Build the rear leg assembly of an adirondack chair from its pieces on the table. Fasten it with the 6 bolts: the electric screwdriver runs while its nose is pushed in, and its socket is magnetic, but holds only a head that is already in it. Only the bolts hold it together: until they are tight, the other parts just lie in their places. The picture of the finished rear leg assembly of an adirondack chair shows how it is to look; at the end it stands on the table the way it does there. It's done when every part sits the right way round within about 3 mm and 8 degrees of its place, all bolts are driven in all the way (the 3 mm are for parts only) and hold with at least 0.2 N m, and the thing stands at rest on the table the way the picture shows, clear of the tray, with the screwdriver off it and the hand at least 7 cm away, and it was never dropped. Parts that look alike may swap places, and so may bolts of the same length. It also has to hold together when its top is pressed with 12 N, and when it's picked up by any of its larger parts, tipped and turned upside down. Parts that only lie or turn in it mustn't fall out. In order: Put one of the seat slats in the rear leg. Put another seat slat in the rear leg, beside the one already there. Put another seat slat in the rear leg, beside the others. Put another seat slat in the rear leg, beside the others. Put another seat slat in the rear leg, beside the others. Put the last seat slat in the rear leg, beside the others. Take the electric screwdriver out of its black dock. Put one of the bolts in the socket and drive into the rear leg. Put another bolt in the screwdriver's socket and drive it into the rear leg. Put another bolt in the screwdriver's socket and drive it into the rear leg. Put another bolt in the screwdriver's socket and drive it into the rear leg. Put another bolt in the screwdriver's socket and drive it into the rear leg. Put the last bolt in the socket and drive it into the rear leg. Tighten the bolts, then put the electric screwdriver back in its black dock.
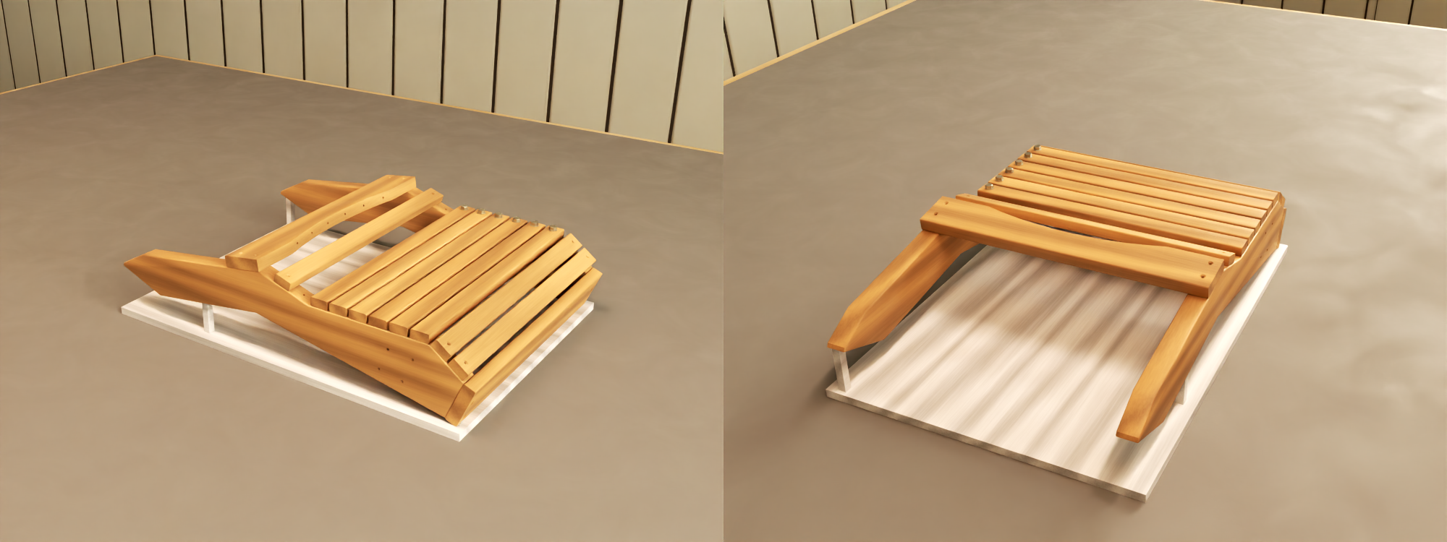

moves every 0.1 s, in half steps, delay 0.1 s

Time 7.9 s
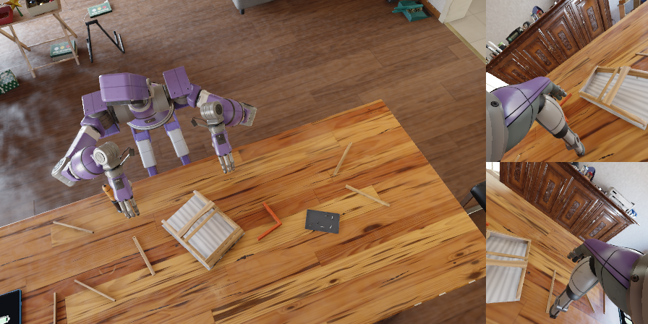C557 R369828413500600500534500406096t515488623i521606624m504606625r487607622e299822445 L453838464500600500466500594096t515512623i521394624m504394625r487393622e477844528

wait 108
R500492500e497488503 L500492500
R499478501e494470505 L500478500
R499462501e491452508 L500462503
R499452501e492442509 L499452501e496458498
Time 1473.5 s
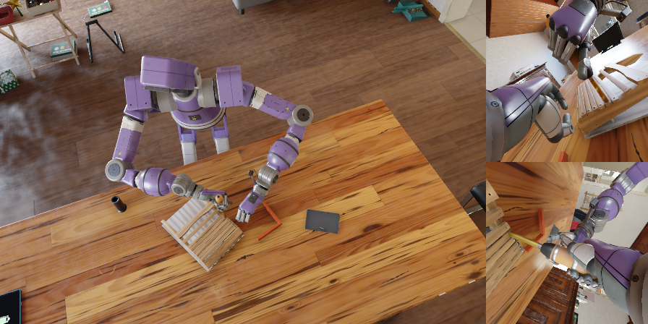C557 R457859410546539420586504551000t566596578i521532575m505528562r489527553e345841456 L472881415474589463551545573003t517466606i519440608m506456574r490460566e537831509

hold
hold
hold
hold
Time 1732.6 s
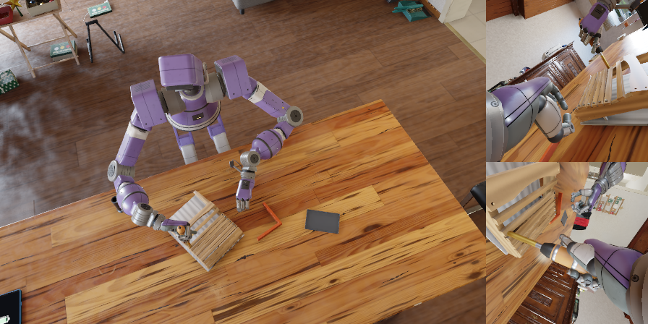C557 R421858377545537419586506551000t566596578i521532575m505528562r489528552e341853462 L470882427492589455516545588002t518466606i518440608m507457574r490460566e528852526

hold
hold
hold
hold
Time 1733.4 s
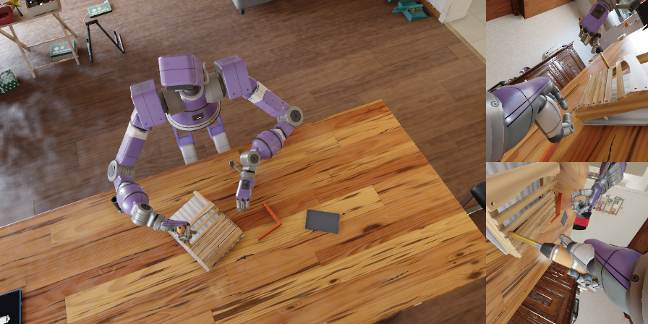C557 R421858377545537419586506551000t566596578i521532575m505528562r489528552e341853462 L470882427492589455516545588002t518466606i518440608m507457574r490460566e528852526

hold
hold
hold
hold
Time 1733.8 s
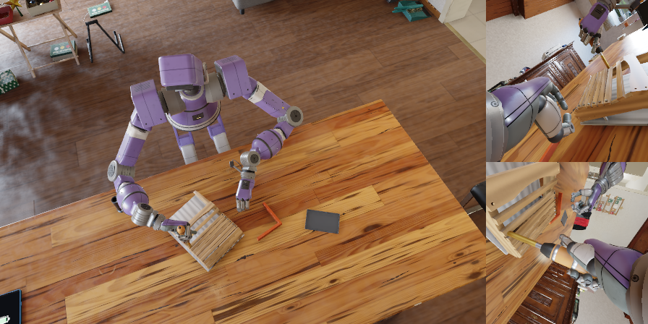C557 R421858377545537419586506551000t566596578i521532575m505528562r489528552e341853462 L470882427492589455516545588002t518466606i518440608m507457574r490460566e528852526

hold
hold
hold
hold
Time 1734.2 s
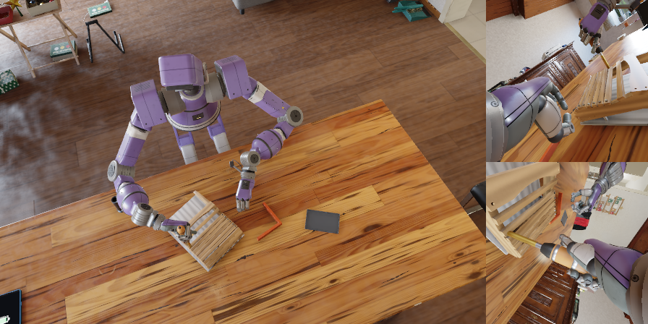C557 R421858377545537419586506551000t566596578i521532575m505528562r489528552e341853462 L470882427492589455516545588002t518466606i518440608m507457574r490460566e528852526

hold
hold
hold
hold
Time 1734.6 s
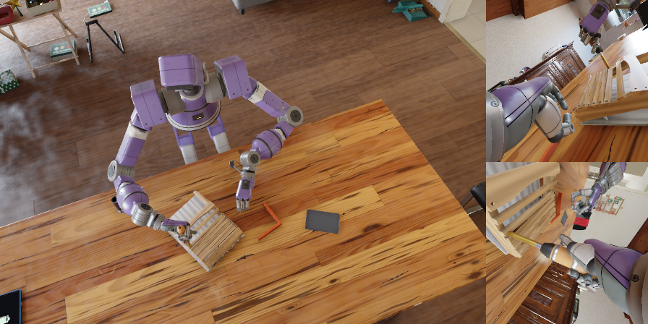C557 R421858377545537419586506551000t566596578i521532575m505528562r489528552e341853462 L470882427492589455516545588002t518466606i518440608m507457574r490460566e528852526

hold
hold
hold
hold
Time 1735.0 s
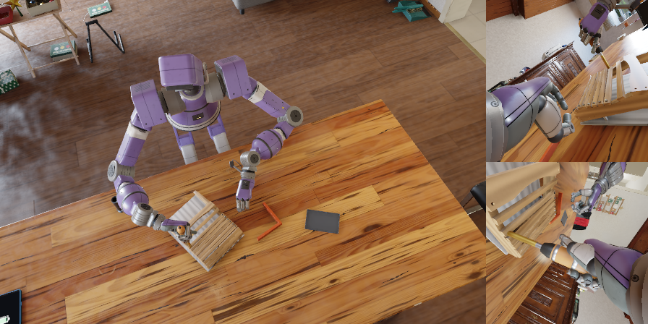C557 R421858377545537419586506551000t566596578i521532575m505528562r489528552e341853462 L470882427492589455516545588002t518466606i518440608m507457574r490460566e528852526

hold
hold
hold
hold
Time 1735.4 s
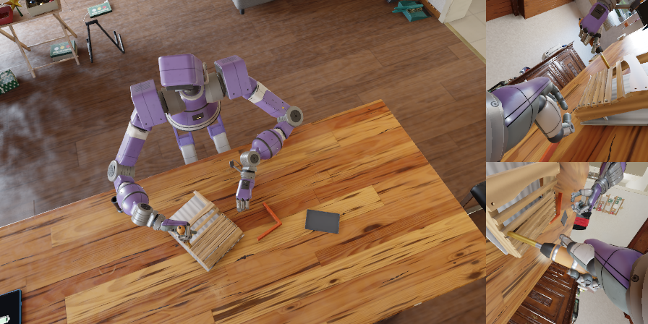C557 R421858377545537419586506551000t566596578i521532575m505528562r489528552e341853462 L470882427492589455516545588002t518466606i518440608m507457574r490460566e528852526

hold
hold
hold
hold
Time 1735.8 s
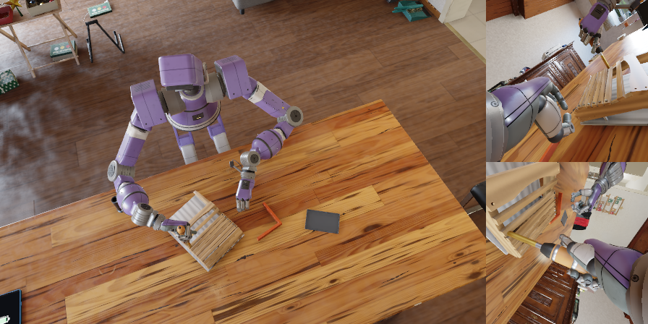C557 R421858377545537419586506551000t566596578i521532575m505528562r489528552e341853462 L470882427492589455516545588002t518466606i518440608m507457574r490460566e528852526

hold
hold
hold
hold
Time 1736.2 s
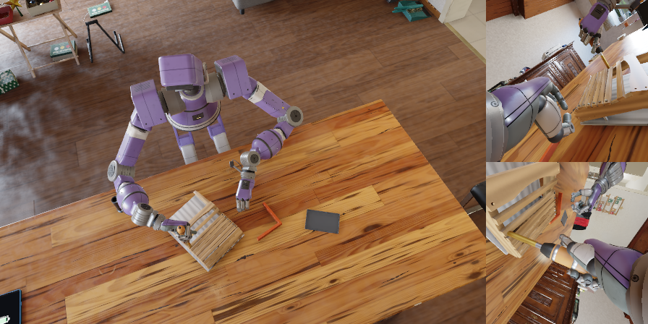C557 R421858377545537419586506551000t566596578i521532575m505528562r489528552e341853462 L470882427492589455516545588002t518466606i518440608m507457574r490460566e528852526

hold
hold
hold
hold
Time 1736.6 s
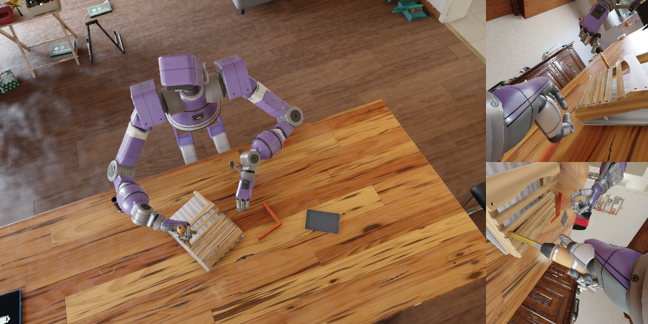C557 R421858377545537419586506551000t566596578i521532575m505528562r489528552e341853462 L470882427492589455516545588002t518466606i518440608m507457574r490460566e528852526

hold
hold
hold
hold
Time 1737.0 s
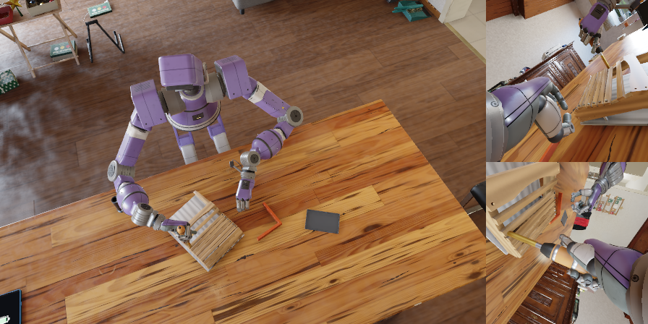C557 R421858377545537419586506551000t566596578i521532575m505528562r489528552e341853462 L470882427492589455516545588002t518466606i518440608m507457574r490460566e528852526

hold
hold
hold
hold
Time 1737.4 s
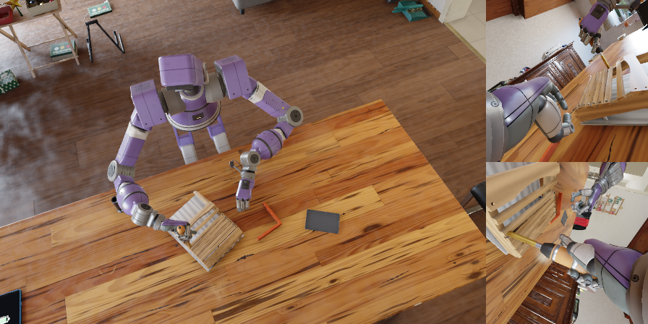C557 R421858377545537419586506551000t566596578i521532575m505528562r489528552e341853462 L470882427492589455516545588002t518466606i518440608m507457574r490460566e528852526

hold
hold
hold
hold
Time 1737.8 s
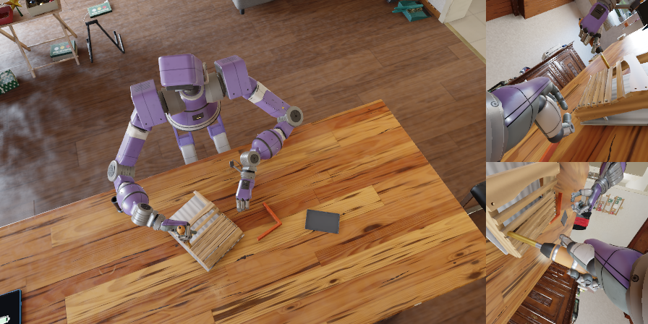C557 R421858377545537419586506551000t566596578i521532575m505528562r489528552e341853462 L470882427492589455516545588002t518466606i518440608m507457574r490460566e528852526

hold
hold
hold
hold
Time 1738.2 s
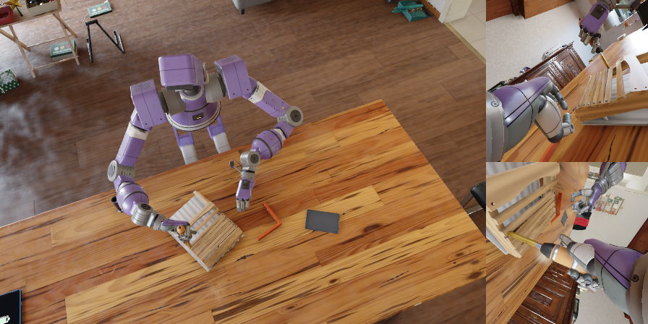C557 R421858377545537419586506551000t566596578i521532575m505528562r489528552e341853462 L470882427492589455516545588002t518466606i518440608m507457574r490460566e528852526

hold
hold
hold
hold
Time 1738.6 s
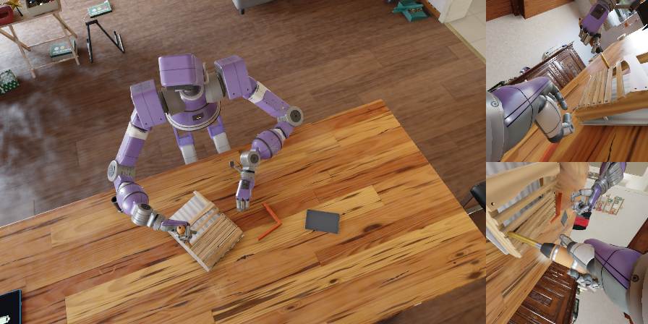C557 R421858377545537419586506551000t566596578i521532575m505528562r489528552e341853462 L470882427492589455516545588002t518466606i518440608m507457574r490460566e528852526

hold
hold
hold
hold
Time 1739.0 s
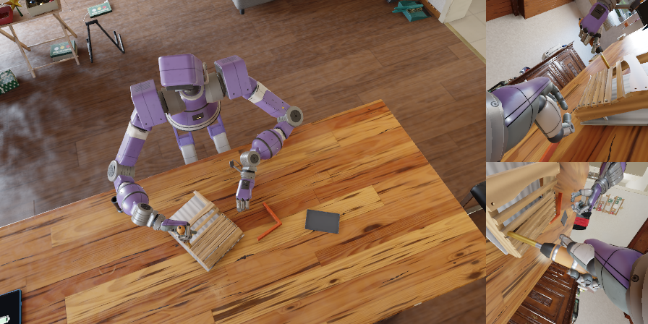C557 R421858377545537419586506551000t566596578i521532575m505528562r489528552e341853462 L470882427492589455516545588002t518466606i518440608m507457574r490460566e528852526

hold
hold
hold
hold
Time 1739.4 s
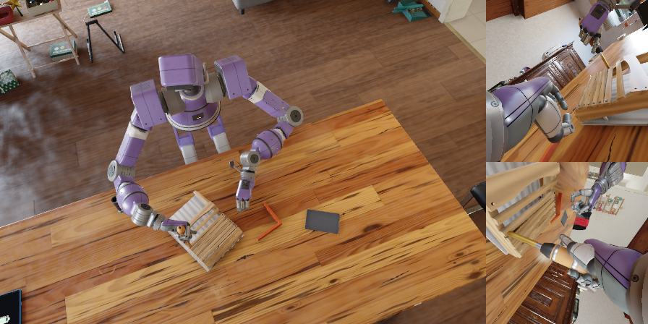C557 R421858377545537419586506551000t566596578i521532575m505528562r489528552e341853462 L470882427492589455516545588002t518466606i518440608m507457574r490460566e528852526

hold
hold
hold
hold
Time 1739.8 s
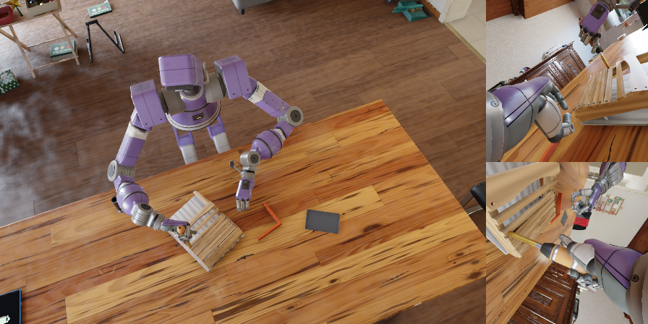C557 R421858377545537419586506551000t566596578i521532575m505528562r489528552e341853462 L470882427492589455516545588002t518466606i518440608m507457574r490460566e528852526

hold
hold
hold
hold
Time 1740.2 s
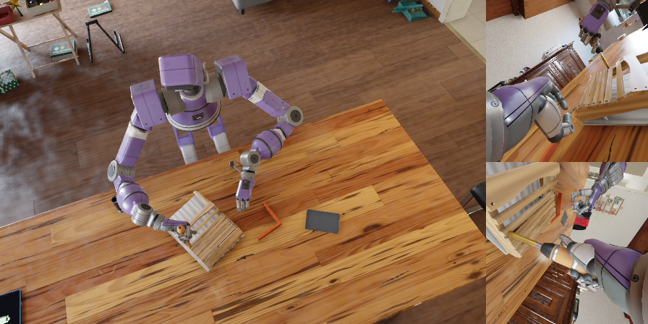C557 R421858377545537419586506551000t566596578i521532575m505528562r489528552e341853462 L470882427492589455516545588002t518466606i518440608m507457574r490460566e528852526

hold
hold
hold
hold
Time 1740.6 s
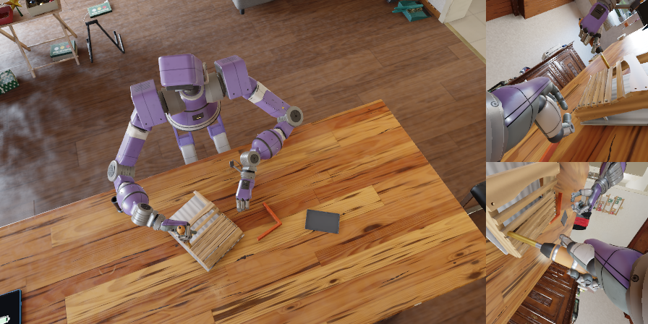C557 R421858377545537419586506551000t566596578i521532575m505528562r489528552e341853462 L470882427492589455516545588002t518466606i518440608m507457574r490460566e528852526

hold
hold
hold
hold
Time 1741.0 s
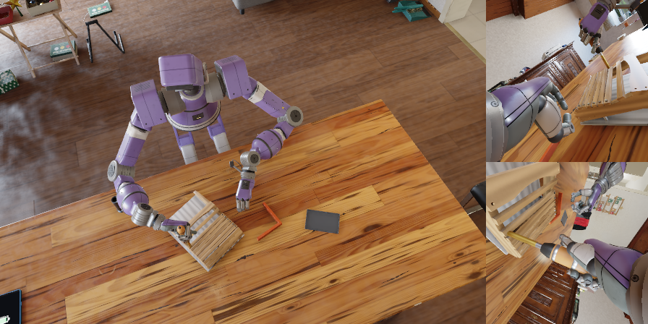C557 R421858377545537419586506551000t566596578i521532575m505528562r489528552e341853462 L470882427492589455516545588002t518466606i518440608m507457574r490460566e528852526

hold
hold
hold
hold
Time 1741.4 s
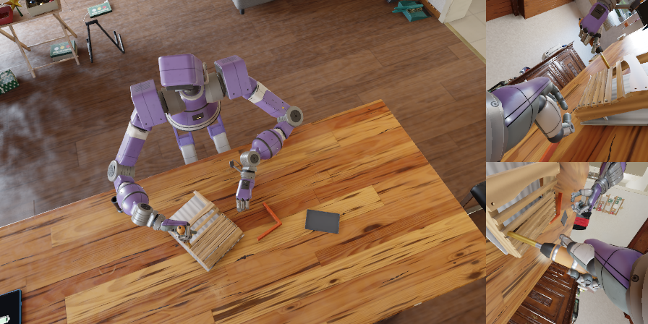C557 R421858377545537419586506551000t566596578i521532575m505528562r489528552e341853462 L470882427492589455516545588002t518466606i518440608m507457574r490460566e528852526

hold
hold
hold
hold
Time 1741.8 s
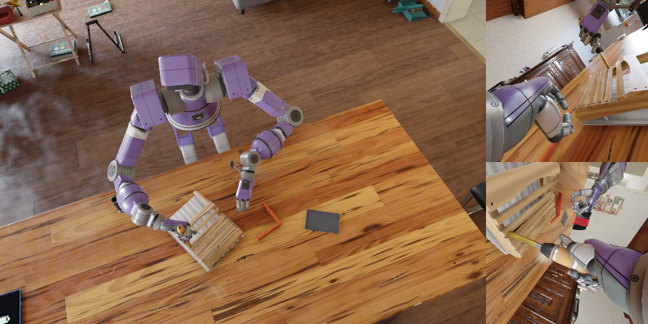C557 R421858377545537419586506551000t566596578i521532575m505528562r489528552e341853462 L470882427492589455516545588002t518466606i518440608m507457574r490460566e528852526

hold
hold
hold
hold
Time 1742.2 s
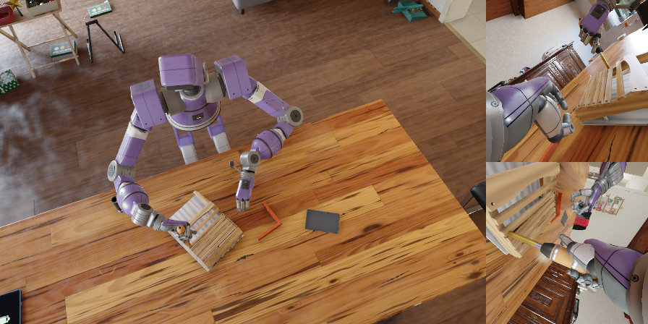C557 R421858377545537419586506551000t566596578i521532575m505528562r489528552e341853462 L470882427492589455516545588002t518466606i518440608m507457574r490460566e528852526

hold
hold
hold
hold
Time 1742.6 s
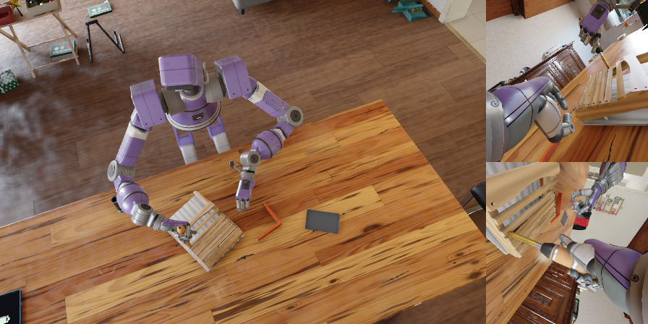C557 R421858377545537419586506551000t566596578i521532575m505528562r489528552e341853462 L470882427492589455516545588002t518466606i518440608m507457574r490460566e528852526

hold
hold
hold
hold
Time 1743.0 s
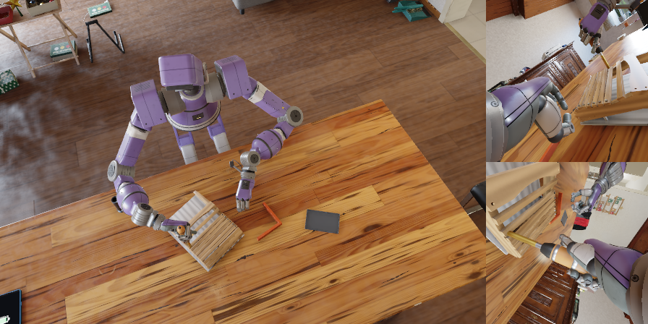C557 R421858377545537419586506551000t566596578i521532575m505528562r489528552e341853462 L470882427492589455516545588002t518466606i518440608m507457574r490460566e528852526

hold
hold
hold
hold
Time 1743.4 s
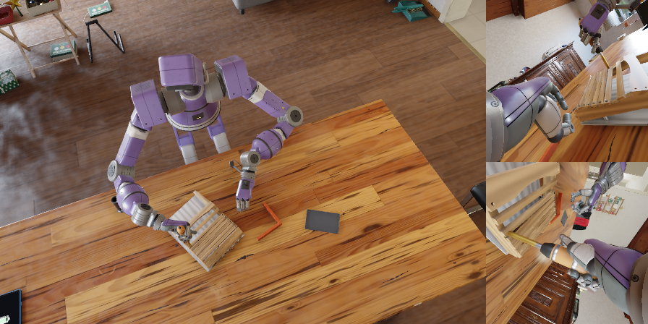C557 R421858377545537419586506551000t566596578i521532575m505528562r489528552e341853462 L470882427492589455516545588002t518466606i518440608m507457574r490460566e528852526

hold
hold
hold
hold
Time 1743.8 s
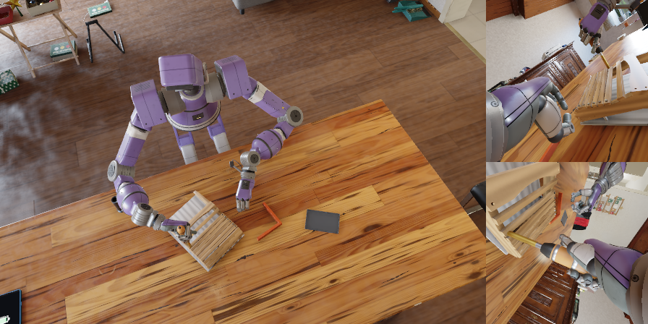C557 R421858377545537419586506551000t566596578i521532575m505528562r489528552e341853462 L470882427492589455516545588002t518466606i518440608m507457574r490460566e528852526

hold
hold
hold
hold
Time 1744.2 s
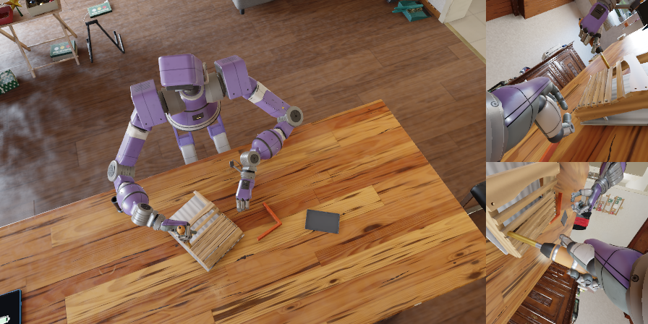C557 R421858377545537419586506551000t566596578i521532575m505528562r489528552e341853462 L470882427492589455516545588002t518466606i518440608m507457574r490460566e528852526

hold
hold
hold
hold
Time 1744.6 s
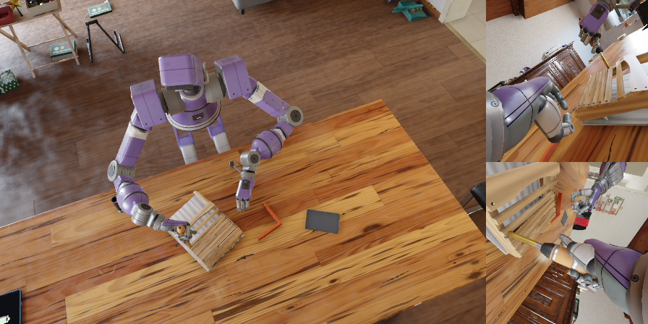C557 R421858377545537419586506551000t566596578i521532575m505528562r489528552e341853462 L470882427492589455516545588002t518466606i518440608m507457574r490460566e528852526

hold
hold
hold
hold
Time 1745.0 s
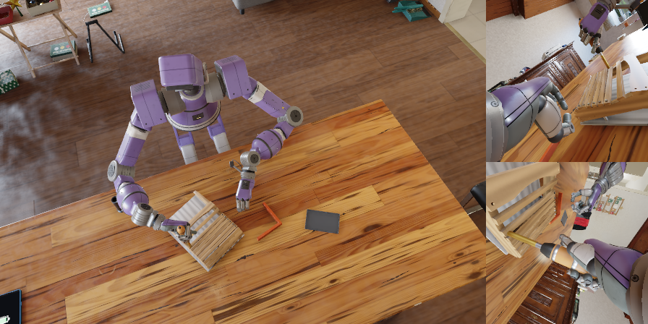C557 R421858377545537419586506551000t566596578i521532575m505528562r489528552e341853462 L470882427492589455516545588002t518466606i518440608m507457574r490460566e528852526

hold
hold
hold
hold
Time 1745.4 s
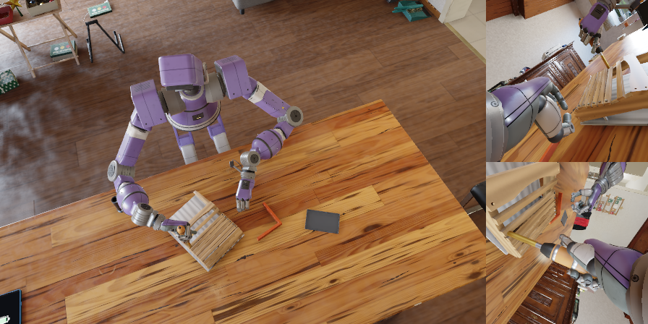C557 R421858377545537419586506551000t566596578i521532575m505528562r489528552e341853462 L470882427492589455516545588002t518466606i518440608m507457574r490460566e528852526

hold
hold
hold
hold
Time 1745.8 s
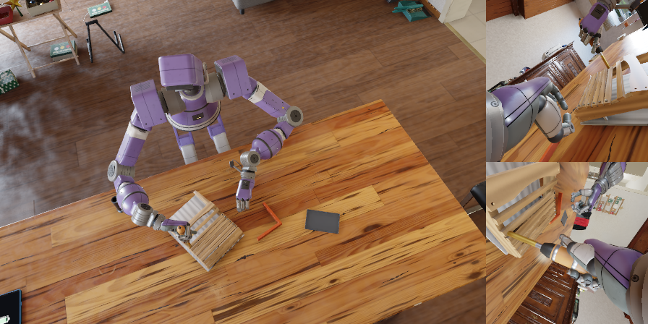C557 R421858377545537419586506551000t566596578i521532575m505528562r489528552e341853462 L470882427492589455516545588002t518466606i518440608m507457574r490460566e528852526

hold
hold
hold
hold
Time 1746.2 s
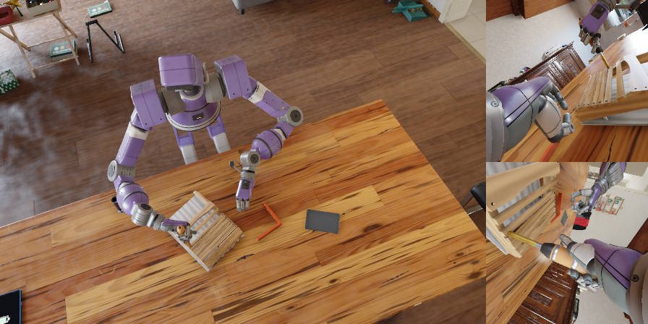C557 R421858377545537419586506551000t566596578i521532575m505528562r489528552e341853462 L470882427492589455516545588002t518466606i518440608m507457574r490460566e528852526

hold
hold
hold
hold
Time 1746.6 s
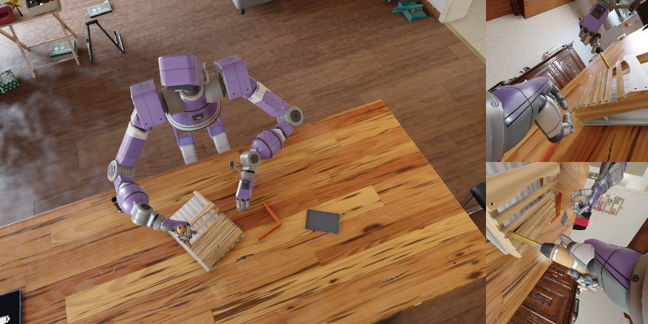C557 R421858377545537419586506551000t566596578i521532575m505528562r489528552e341853462 L470882427492589455516545588002t518466606i518440608m507457574r490460566e528852526

hold
hold
R499498501
R499496501
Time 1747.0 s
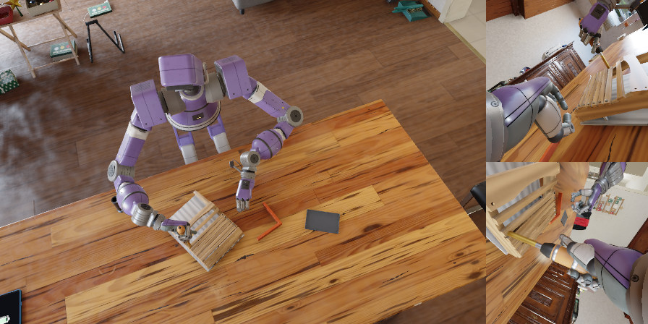C557 R421858377545537419586506551000t566596578i521532575m505528562r489528552e341853462 L470882427492589455516545588002t518466606i518440608m507457574r490460566e528852526

R499492501
R501490499
R503492495
R508496491
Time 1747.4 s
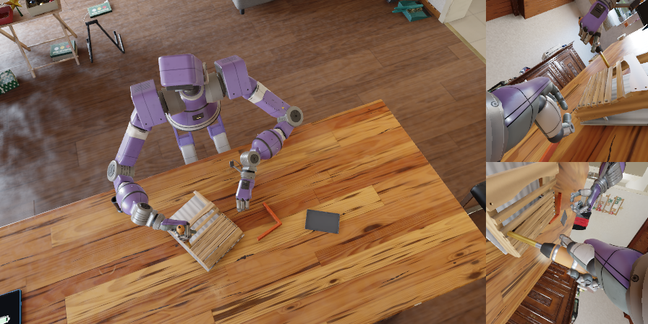C557 R421857377545536419586506551000t566596578i521532575m505528562r489528552e341852461 L470882427492589455516545588002t518466606i518440608m507457574r490460566e528852526

R509500489
R508500491
R503502495
hold
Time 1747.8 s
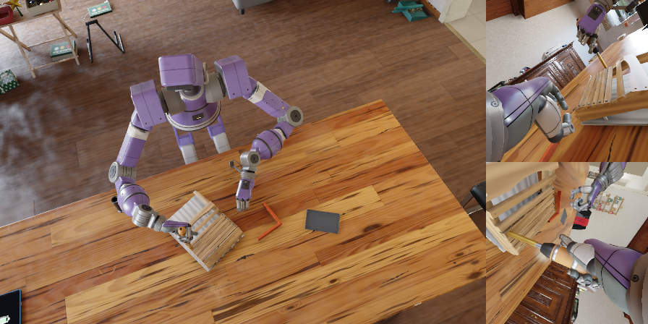C557 R423857375545536419586506551000t566596578i521532575m505528562r489528552e343852460 L470882427492589455516545588002t518466606i518440608m507457574r490460566e528852526

hold
hold
hold
R500500500
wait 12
R500500500
R500502500
hold
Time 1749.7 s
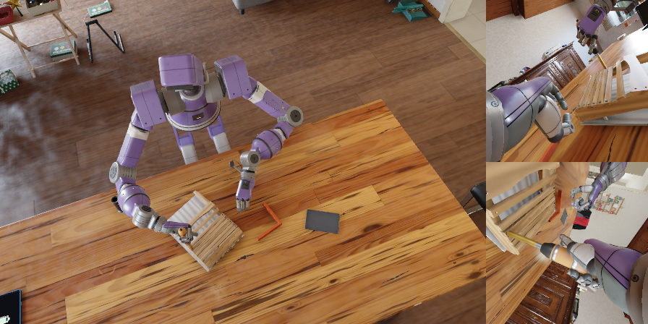C557 R423857374545536419586506551000t566596578i521532575m505528562r489528552e343853460 L470882427492589455516545588002t518466606i518440608m507457574r490460566e528852526

R501502501
hold
R500504500
hold
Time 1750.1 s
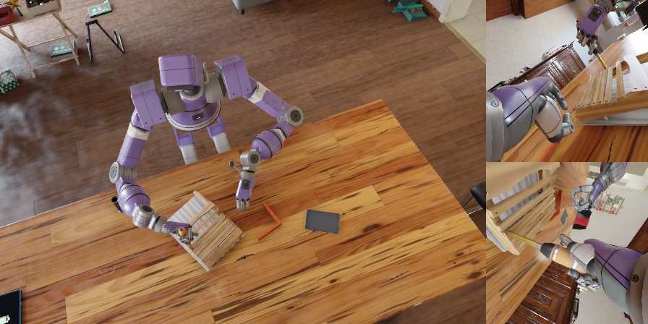C557 R423858375545537419586506551000t566596578i521532575m505528562r489528552e343853460 L470882427492589455516545588002t518466606i518440608m507457574r490460566e528852526

R500500500
hold
hold
hold
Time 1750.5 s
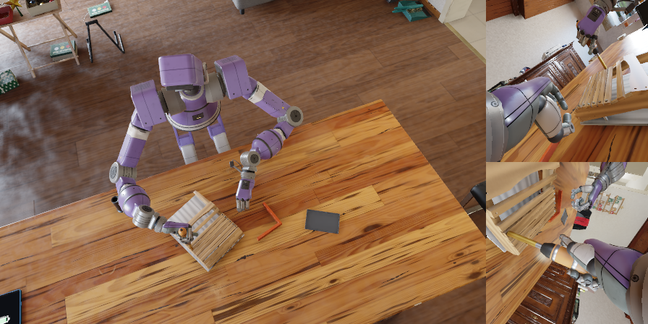C557 R423858375545537419586506551000t566596578i521532575m505528562r489528552e343853459 L470882427492589455516545588002t518466606i518440608m507457574r490460566e528852526

hold
hold
hold
hold
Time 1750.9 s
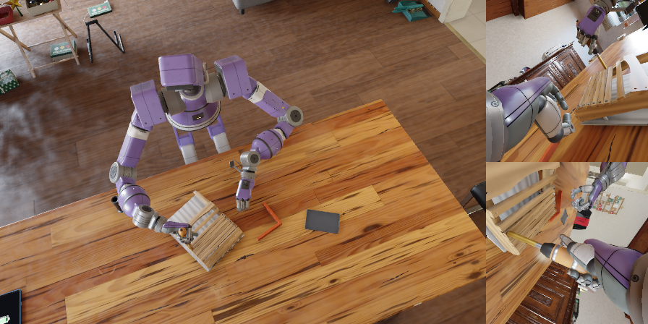C557 R423858375545537419586506551000t566596578i521532575m505528562r489528552e343853459 L470882427492589455516545588002t518466606i518440608m507457574r490460566e528852526

hold
hold
hold
hold
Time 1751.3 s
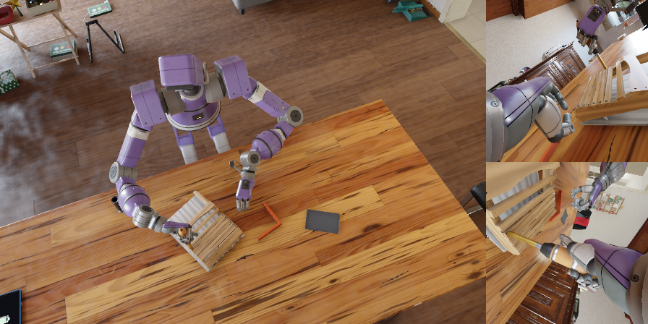C557 R423858375545537419586506551000t566596578i521532575m505528562r489528552e343853459 L470882427492589455516545588002t518466606i518440608m507457574r490460566e528852526

hold
hold
hold
hold
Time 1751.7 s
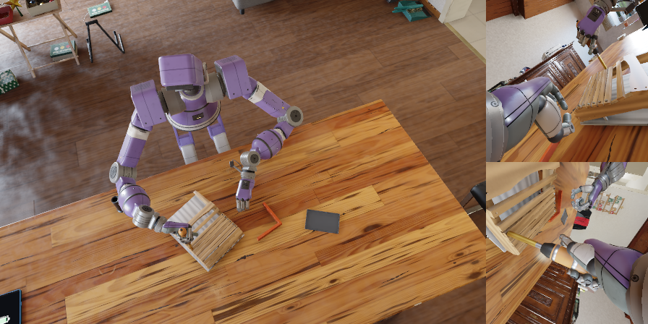C557 R423858375545537419586506551000t566596578i521532575m505528562r489528552e343853459 L470882427492589455516545588002t518466606i518440608m507457574r490460566e528852526

hold
hold
hold
hold
